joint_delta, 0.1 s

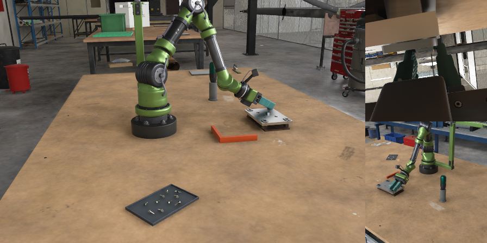R joints -40 39 -28 132 21 -53 -150, 481 79 812, 87 2 -48, -4 100 -2, 29. Camera -70 -1216 1199, 14 94 -32, 99 -15 -2

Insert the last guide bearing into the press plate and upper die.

R505502503496490509504471
